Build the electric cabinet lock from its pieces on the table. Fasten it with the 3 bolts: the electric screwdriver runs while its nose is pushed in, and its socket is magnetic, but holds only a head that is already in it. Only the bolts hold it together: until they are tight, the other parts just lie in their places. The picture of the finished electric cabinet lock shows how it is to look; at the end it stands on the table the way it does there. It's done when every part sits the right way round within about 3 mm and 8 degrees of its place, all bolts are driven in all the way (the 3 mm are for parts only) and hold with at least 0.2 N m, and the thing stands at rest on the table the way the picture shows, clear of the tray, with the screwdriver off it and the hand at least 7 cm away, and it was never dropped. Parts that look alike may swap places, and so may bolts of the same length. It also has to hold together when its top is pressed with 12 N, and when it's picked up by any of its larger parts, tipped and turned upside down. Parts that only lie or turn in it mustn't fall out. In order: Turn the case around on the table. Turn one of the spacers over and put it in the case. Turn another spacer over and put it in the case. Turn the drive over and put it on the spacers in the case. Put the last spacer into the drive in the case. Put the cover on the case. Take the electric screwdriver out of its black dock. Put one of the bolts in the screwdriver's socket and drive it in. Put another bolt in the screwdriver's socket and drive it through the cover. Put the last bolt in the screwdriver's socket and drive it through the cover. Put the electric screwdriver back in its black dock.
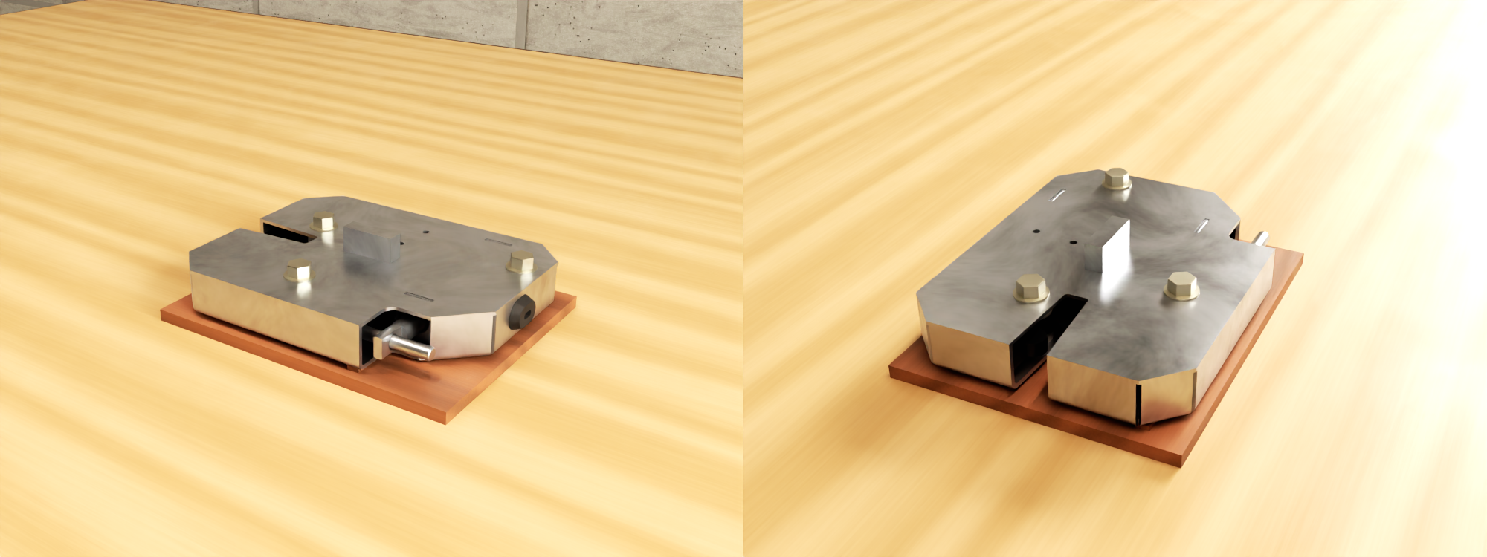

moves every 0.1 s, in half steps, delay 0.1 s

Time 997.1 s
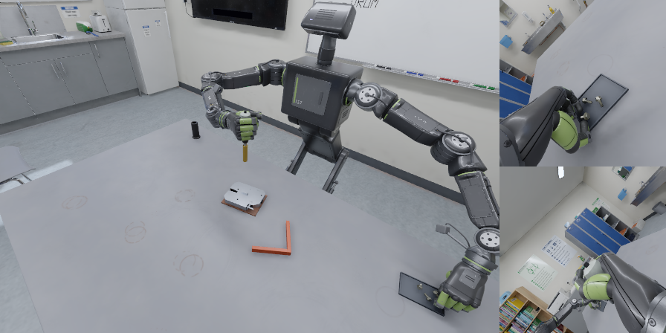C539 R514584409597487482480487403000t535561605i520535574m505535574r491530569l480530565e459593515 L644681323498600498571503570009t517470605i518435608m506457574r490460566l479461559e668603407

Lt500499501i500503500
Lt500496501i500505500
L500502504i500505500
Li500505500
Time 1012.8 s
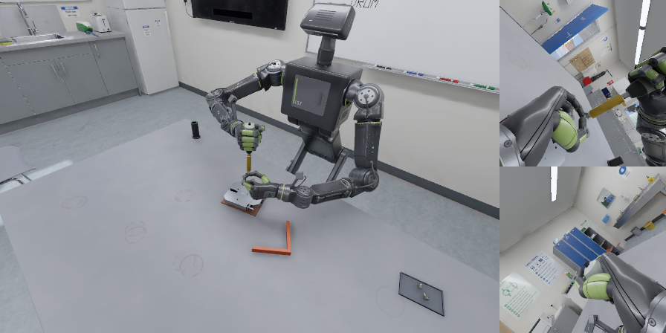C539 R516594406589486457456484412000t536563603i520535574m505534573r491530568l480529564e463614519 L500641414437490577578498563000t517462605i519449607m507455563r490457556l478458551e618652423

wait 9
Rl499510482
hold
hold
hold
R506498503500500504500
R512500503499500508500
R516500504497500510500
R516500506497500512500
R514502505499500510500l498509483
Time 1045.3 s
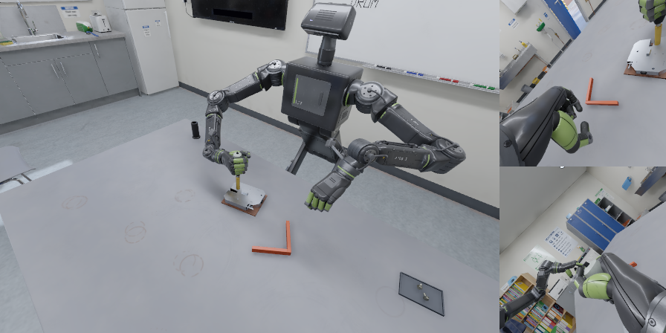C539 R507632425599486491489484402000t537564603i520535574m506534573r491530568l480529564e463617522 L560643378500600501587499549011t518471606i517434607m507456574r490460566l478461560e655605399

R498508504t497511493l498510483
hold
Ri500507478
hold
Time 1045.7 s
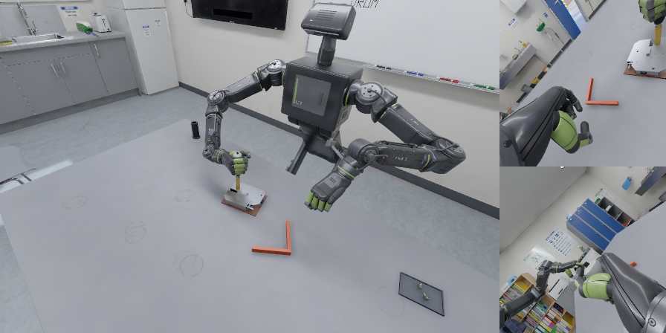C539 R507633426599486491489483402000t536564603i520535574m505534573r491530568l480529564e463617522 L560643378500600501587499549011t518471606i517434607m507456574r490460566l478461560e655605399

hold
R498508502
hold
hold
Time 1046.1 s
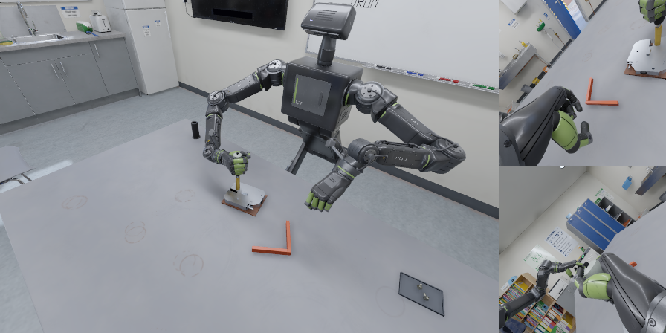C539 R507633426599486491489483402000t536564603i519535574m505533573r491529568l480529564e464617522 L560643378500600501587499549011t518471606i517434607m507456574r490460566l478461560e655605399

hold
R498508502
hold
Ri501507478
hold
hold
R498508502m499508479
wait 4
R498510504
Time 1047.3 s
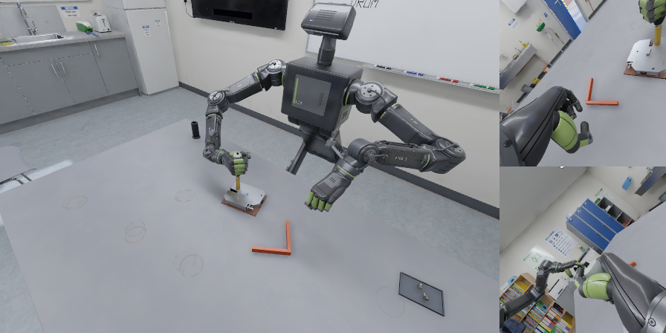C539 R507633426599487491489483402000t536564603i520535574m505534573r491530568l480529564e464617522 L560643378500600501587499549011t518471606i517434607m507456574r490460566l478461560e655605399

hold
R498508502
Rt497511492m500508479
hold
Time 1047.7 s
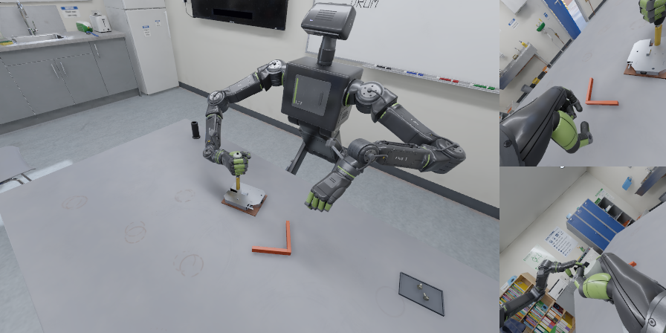C539 R507633426599487491489483402000t536564603i520535574m505534573r491530568l480529564e464617522 L560643378500600501587499549011t518471606i517434607m507456574r490460566l478461560e655605399

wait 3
Rt498510494
hold
hold
R498510502
hold
R498508502
hold
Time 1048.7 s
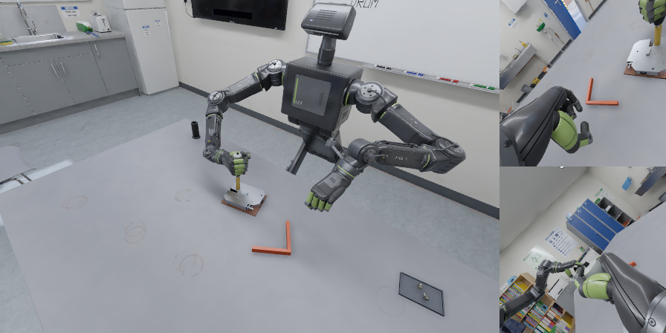C539 R507633426599487491489483402000t536564602i520535574m506534573r491530568l480529564e464617522 L560643378500600501587499549011t518471606i517434607m507456574r490460566l478461560e655605399

Rm499508479
hold
Rt498510494
hold
hold
hold
Rm499508480
hold
hold
hold
Rl499510484
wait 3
Rl498510484
hold
Re523552514
hold
R496510504t497510494
hold
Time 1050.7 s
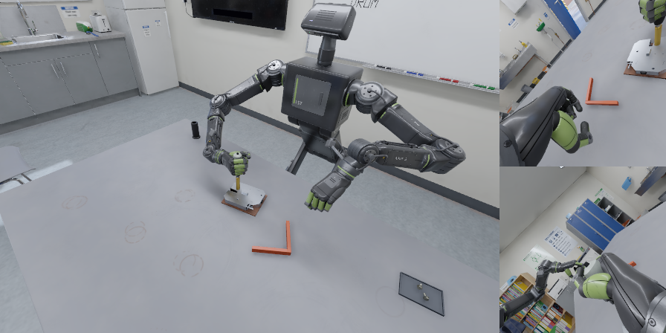C539 R507633426599487491489484402000t536564603i520535574m505534573r491530568l480529564e466623524 L560643378500600501587499549011t518471606i517434607m507456574r490460566l478461560e655606399

R498508502m500508480
hold
hold
hold
hold
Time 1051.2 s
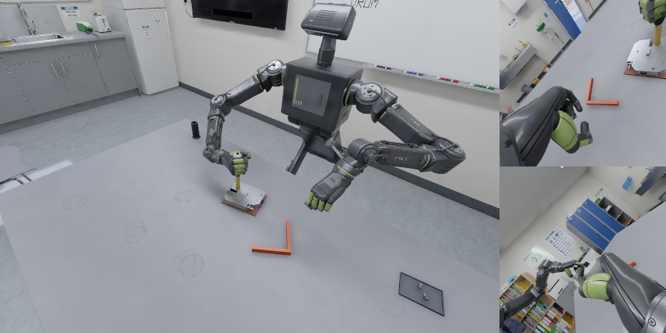C539 R507633426599487491489483402000t536564603i520535574m506534573r491530568l480529564e466623524 L560643378500600501587499549011t518471606i517434607m507456574r490460566l478461560e655606399

hold
hold
hold
Rm499508480
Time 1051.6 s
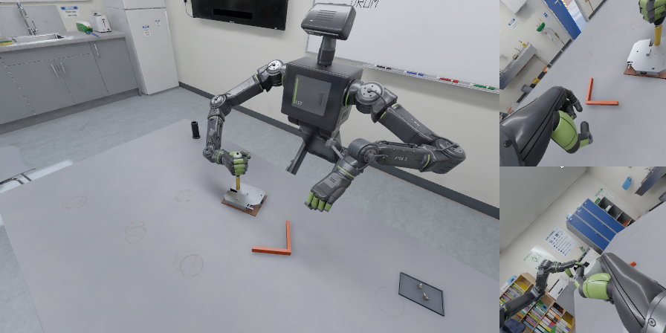C539 R507633426599487491489483402000t536564603i520535574m506534573r491530568l480529564e466623524 L560643378500600501587499549011t518471606i517434607m507456574r490460566l478461560e655606399

hold
hold
Rt498510493i500507478
hold
hold
hold
hold
hold
Rt498510494
hold
hold
Ri501507478
hold
hold
hold
Rr499512481
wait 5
Rt497510494r500513482
hold
hold
hold
hold
Rm500508481
hold
hold
Rr500513481
hold
Rl499510483
hold
Rt498510494
hold
Rm499508480
hold
Rr501513481
hold
hold
Rl498510484
Lt500498500i500502500
R500496502 L510502497500492500500t500498499i500502499
R502480500500500502500 L526506487500484500500t500493498i501506498m500500498r500500498l501500498
R502472502 L543508476498474500500t501489496i502510496m500500497r500500497l501500497
R502466504r500513481 L557512472498466500500m500500497r500500497
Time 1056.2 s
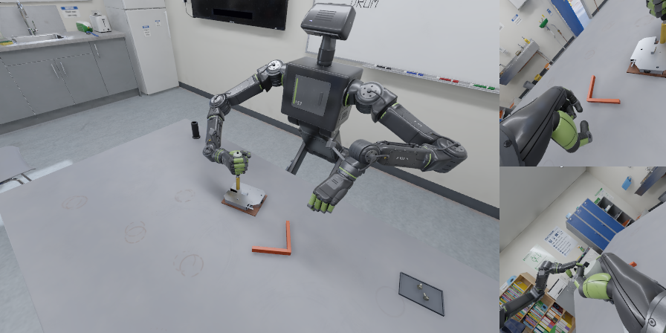C539 R507632425599487491489484402000t536564603i520535574m505534573r491530568l480529564e465622525 L562644376500600501584499554008t518469605i518436607m507456573r490460566l479461559e658605400

R506460505 L564514468498464502500t499505502i499496502m500500502r500500502l500500502
R512446503 L562514468498464502500m500500502r500500502l500500502
R522424502498500500500t498510493m500508480 L560514466498464500500t499508503
R534406503 L560516466500464500500m500500501r500500501
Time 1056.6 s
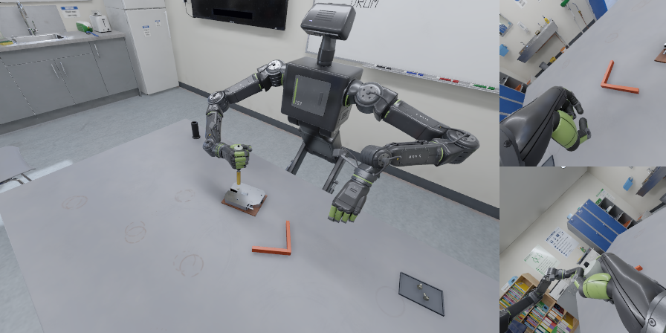C539 R509623426599487491489483402000t536564603i520535574m505534573r491530568l480529564e463619526 L575648369500600500567501574004t517467605i518438607m507456573r490460565l479461559e667598405

R542396502 L560518464500462500500
R546396501 L558518464498462498500
R546396501 L556516466498464498500
R546398505 L556516468498464500500
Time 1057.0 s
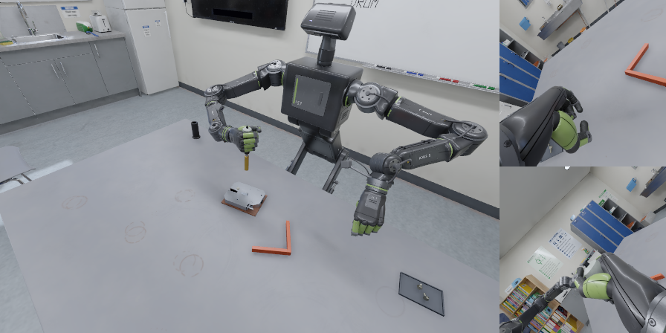C539 R517602425599486491489483402000t536564602i520535574m506534573r491530568l480529564e460610527 L588652361500600499543501590008t517469606i518436608m507456574r490460566l479461559e671593408

R538414504t497510494e489450489 L556514466498462500500
R528434501e491452487 L558510466498462500500
R516460500 L556510466498464500500
R506482503 L556514468500464500500
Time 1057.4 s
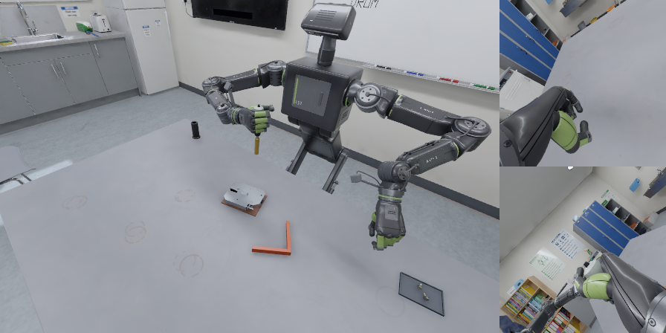C539 R526584425599486491489483402000t536564602i519535574m506534573r491530568l480529564e458600524 L601656353500600499516501599008t517469606i518436608m507456574r490460566l479461559e673590410

L557514470500464500500
L560514468498464498500
L560514468498462498500
L558514468498462500500
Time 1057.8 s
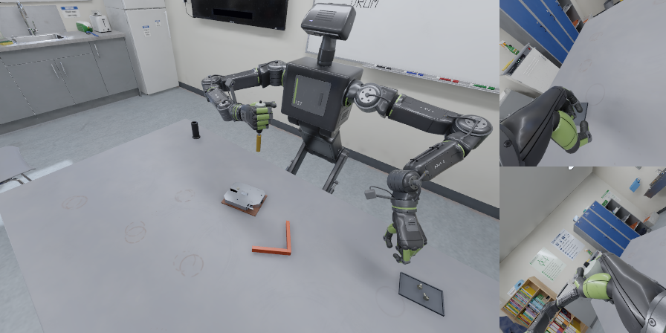C539 R526582425599486491489483402000t536564603i519535574m506534573r491530568l480529564e458599524 L614659345501600498489502599008t517469606i518436608m507456574r490460566l479461559e674590410

L558514466498464500500
L556516468498464500500
Rt498510494 L551524471498464500500
L547534475498464500500
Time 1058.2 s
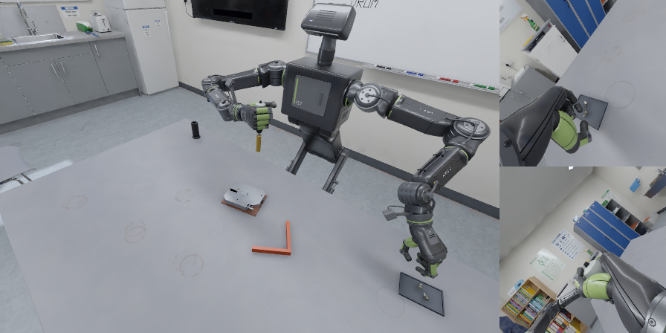C539 R526582425599486491489483402000t536564603i519535574m506534573r491530568l480529564e458599524 L627663338501600498461502592008t517469606i518436608m507456574r490460566l479461559e673592410

L536542484500468498500
L521542494500474498500
L508536499498484500500
L502530500498494500500e488514495
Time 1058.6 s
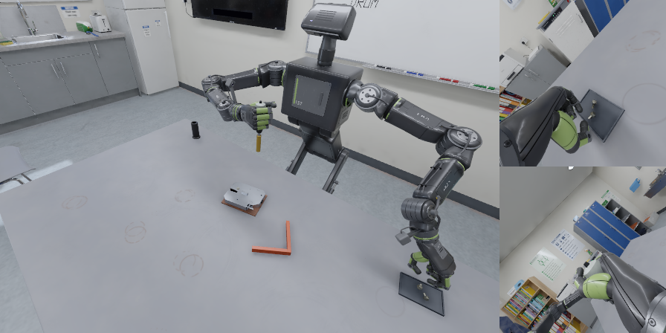C539 R526582425599486491489483402000t536564603i519535574m506534573r491530568l480529564e458599524 L635672334502600499440502580008t517469606i518436608m507456574r490460566l479461559e669599408

L502520502
L500504502
Rm499508480
hold
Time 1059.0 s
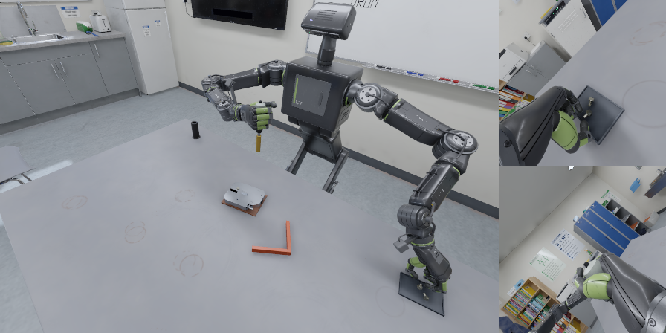C539 R526582425599486491489483402000t536564603i519535574m506534573r491530568l480529564e458599524 L635677334502600498438503578008t517469606i518436608m507456574r490460566l479461559e668601407

hold
hold
hold
hold
hold
Rm500508480l499510483
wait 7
Rr499513482
Rl498510484
hold
hold
hold
Rr500513482
Rl499510484
hold
L500500500
L502504496
L503508494500502502500
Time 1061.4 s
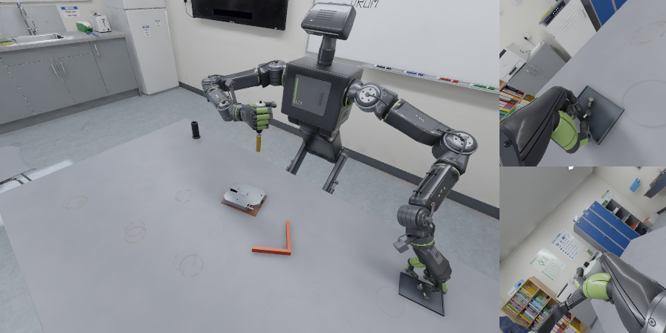C539 R526582425599486491489483402000t536564603i519535574m505534573r491530568l480529564e458599524 L635678333502600498438503578008t517469606i518436608m507456574r490460566l479461559e668602407

L502512496
L502514498
L500512500
L500508502
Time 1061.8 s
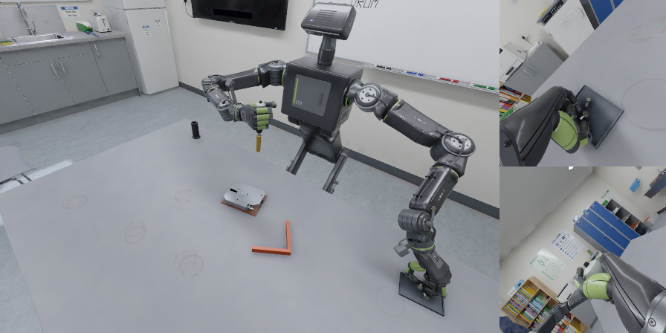C539 R526582425599486491489483402000t536564603i519535574m505534573r491530568l480529564e458599524 L636681332501600498439502579008t517469606i518436608m507456574r490460566l479461559e667603407

Rr501513482 L500506504
L500504504
Li500501501
L500502504t500496501i500504501
hold
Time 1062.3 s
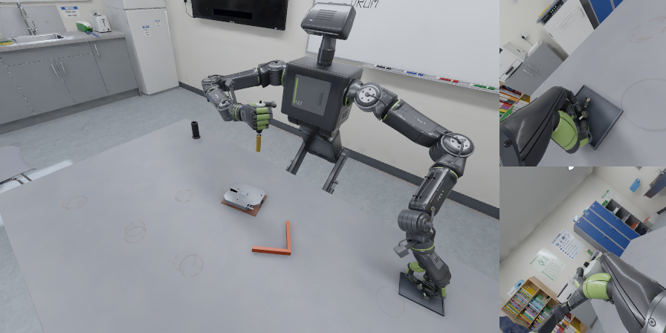C539 R526582425599486491489483402000t536564603i519535574m505534573r491530568l480529564e458599524 L636681332501600498439502579008t517469606i518436607m507456574r490460566l479461559e667604406

L500502504i500505500
Lt500497500i500505500
Rl498510484 Li500505500
Lt500499500i500505500
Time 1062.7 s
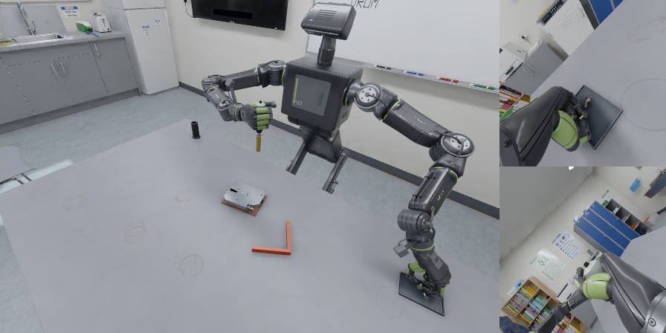C539 R526582425599486491489483402000t536564603i519535574m505534573r491530568l480529564e458599524 L635681332501600498439502579001t517465606i518442608m507456574r490460566l479461559e667604406

L500500504t500504500i500505500
L500500504
Rr500513482 Lt500498499i500502499r500500499
Lt501491496i501505496m500500497r500500497l500500498
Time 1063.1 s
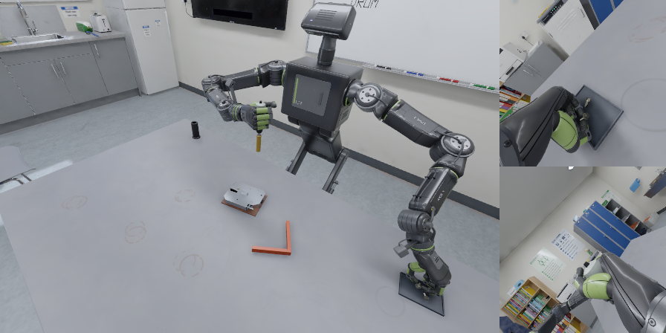C539 R526582425599486491489483402000t536564603i519535574m505534573r491530568l480529564e458599524 L636681332501600498439502579000t517467606i519447607m507456574r490460566l479461559e667604407

Lt502486494i502509494
Ri502507478 Lm500500497r500500497l501500497
Li502510494m500500497r500500497
Lt501490496m500500497r500500497l501499498e503532512
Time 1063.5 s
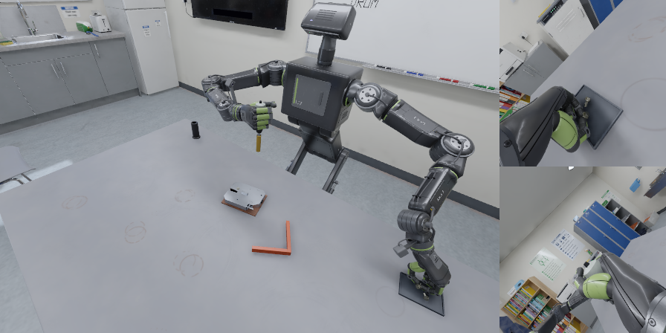C539 R526582425599486491489483402000t536564603i520535574m505534573r491530568l480529564e458599524 L636681332501600498439502579000t518462605i519447607m507456571r490460563l479461557e667604407

Rl499510484 Lm500500497r500500497l500500498
Ri501507478 Lm500500497r500500497l500500498
L502500502m500500497l500500498
Lm500500497r500499497l500499498
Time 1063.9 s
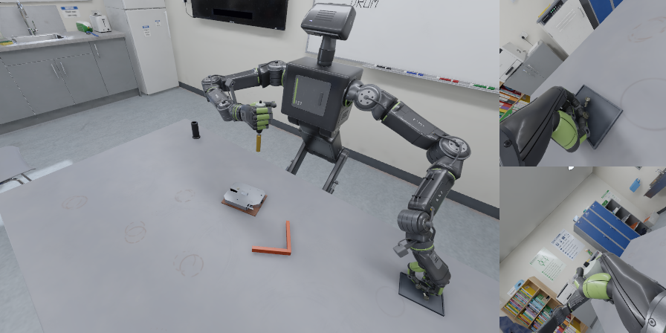C539 R526582425599486491489483402000t536564603i520535573m506534573r491530568l480529564e458599524 L635681332501600498439502579000t517462605i520448607m507456567r490460559l479461554e667608408

Lm500500497l500499498
Lm500499498
Lm500499498r500499499l500499499
hold
Rl498510484 Lr499499499
Lr499499499l500499499
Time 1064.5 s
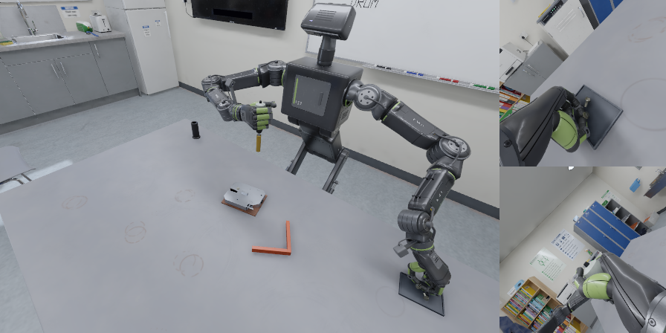C539 R526582425599486491489483402000t536564603i520535573m506534573r491530568l480529564e458599524 L636681332501600498439502579000t517462605i520448607m507455563r490459557l479459551e667608408

Lr499498499
Lt502491496
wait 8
Rl499510484
Li502510493
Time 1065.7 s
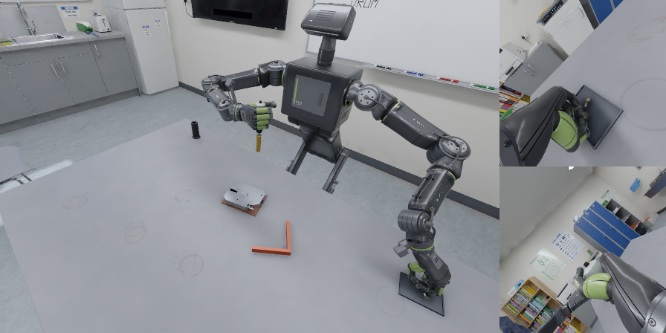C539 R526582425599486491489483402000t536564603i520535573m506534573r491530568l480529564e458599524 L636681332501600498439502579000t517462605i520448607m507455563r490457556l478458551e667608408

hold
R497496508496500498500 L500492504
R491494513491500493500 L500480504
R480496520487500487500 L498468502500502502500
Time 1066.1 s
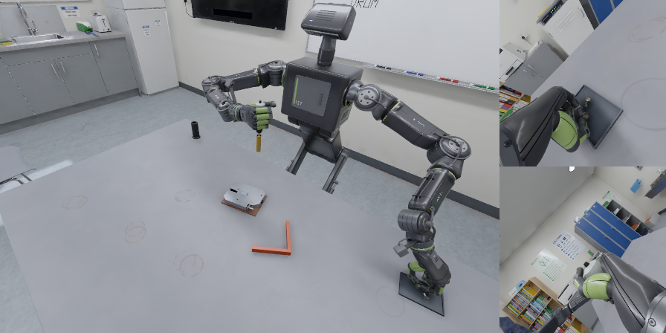C539 R526582426598484491488481402000t536564603i520535573m506534573r491530568l480529564e458600524 L635681332501600498439502579000t517462605i519448607m507455562r490457556l478458551e667607408

R471498527484500482500 L498460502501504506500
R468502533480500482500 L500444502505508513500
R471502531480500480500l498510484e514548516 L502422500506516521500i503511492
R477502526482500482500 L502402502507520525500
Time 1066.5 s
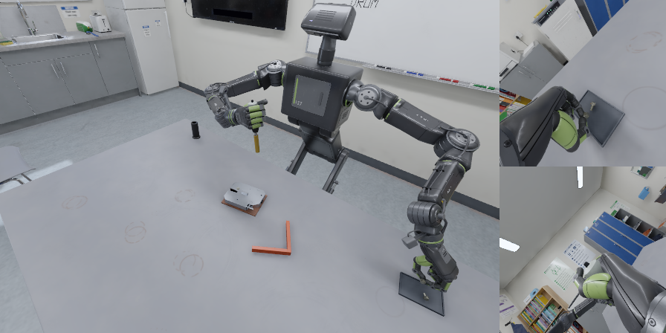C539 R520582431595471494485471406000t536564603i520535573m506534573r491530568l480529564e460610528 L635671332494600500443496582000t518462605i519448607m507455562r490457556l478458551e670601409

R484500518485500486500 L499394508509522527500
R491498511 L488398517511522529500
R495498508496498498500 L473406525511522531500
L454428537509524531500
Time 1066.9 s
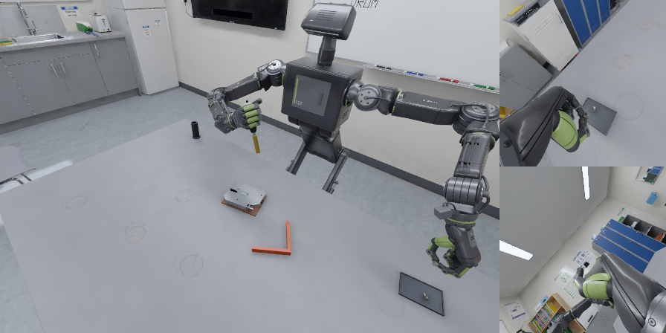C539 R516581434592462496482465408000t536564603i520535573m506534573r491530568l480529564e462617530 L632649334474596509459480589000t518462605i519448607m507455562r490457556l478458551e676579413

L437456550509524529500
Rm499508479 L428480559509522529500
L425492561509522529500
R502496502r499513482 L425498561511522529500
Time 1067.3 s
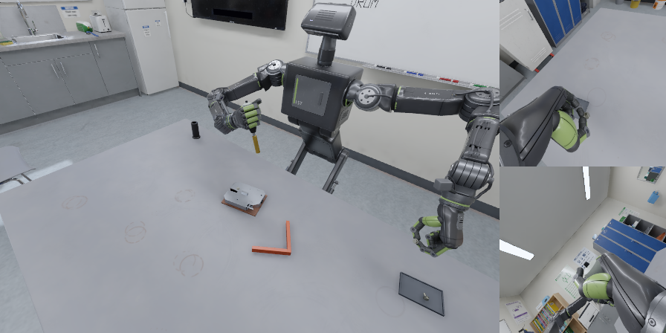C539 R516582434592461497482464408000t536564603i520535573m505533573r491530568l480529564e462617530 L618641345456587521481468593000t518462605i519448607m507455562r490457556l478458551e678570417

L425502563511522529500
Rl499510484 L423506564509522531500
Ri501507478 L419506564509522531500
L417502564509524529500
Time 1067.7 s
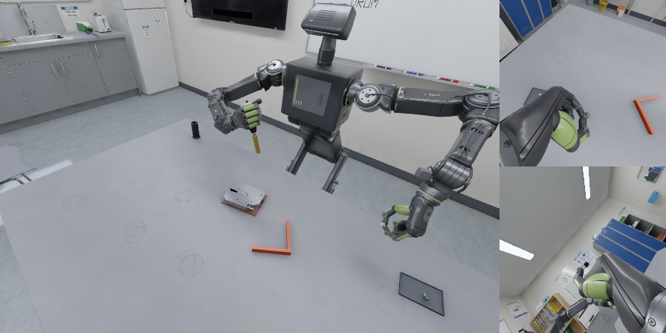C539 R516582434592461497482464408000t536564603i520535573m505533573r491530568l480529564e462617530 L600641359443574535505460592000t518462605i519448607m507455562r490457556l478458551e679572418

Rm500508480 L419500564509524529500t501492497
Rr500513482 L421500564511522529500
L421500560511522529500
L419502560509522529500
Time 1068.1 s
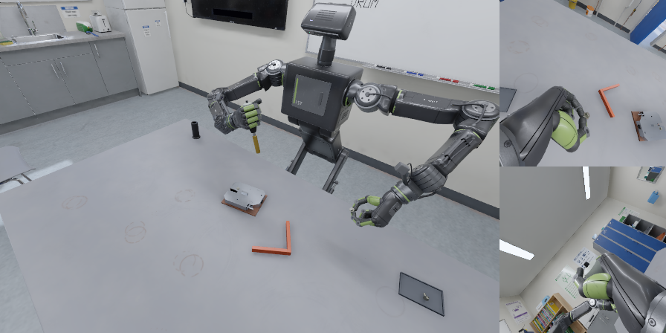C539 R516582434592461497482464408000t536564603i520535573m505533573r491530568l480529564e462617530 L582642373436557551529457586000t517462605i519448607m507455562r490457556l478458551e678579415

L419504562509522529500
L419504564509522529500
L419504566509522529500
L417504566509522529500
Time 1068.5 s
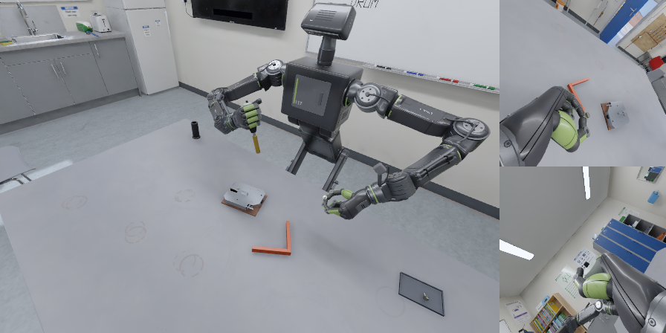C539 R516582434592461497482464408000t536564603i520535573m505533573r491530568l480529564e462617530 L563642386435539565553461576000t517462605i519448607m507455562r490457556l478458551e673592409

L417504564509520529500
L417504564509520527500
Rr501513482l498510484 L419504566509522527500
L419502566509522529500e430586497
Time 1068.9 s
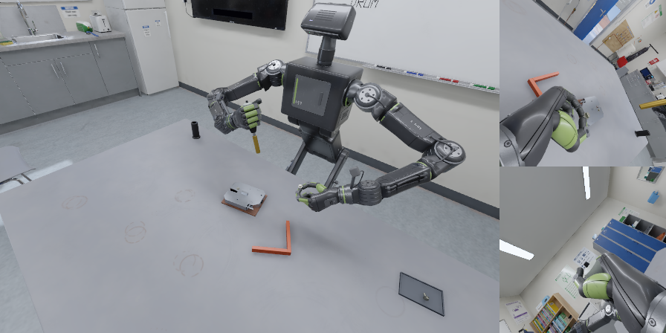C539 R516582434592461497482464408000t536564603i520535573m505533573r491530568l480529564e462617530 L545643400440520578572470563000t517462605i519448607m507455562r490457556l478458551e663610405

L419502564509522529500
L415500564507522529500
L413502565509520529500
L411500563509520529500
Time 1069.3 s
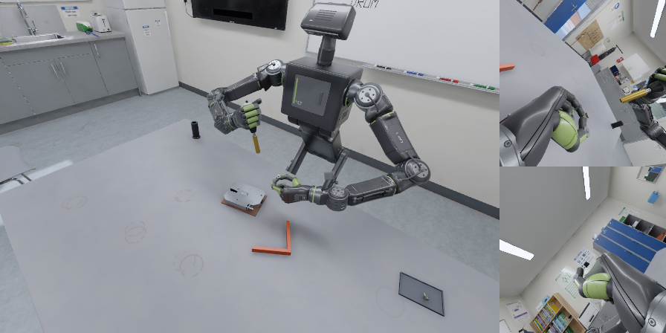C539 R516582434592461497482464408000t536564603i520535573m505533573r491530568l480529564e462617530 L527643414452503588586484548000t517462605i519448607m507455562r490457556l478458551e645629406

L413498561509520527500e391558525
L432490551506516521500
L456482536503510512500t502492497
L480484518501504506500
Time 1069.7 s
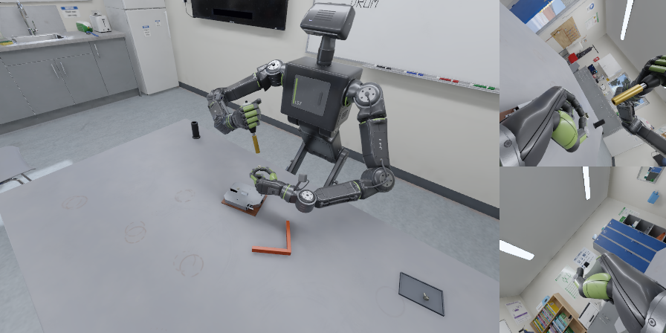C539 R516582434592461497482464408000t536564603i520535573m505533573r491530568l480529564e462617530 L510642426465490593594498535000t517462605i519448607m507455562r490457556l478458551e623642411

Rl499510484 L493490507
hold
L502498500500500500500
hold
Rr500513482
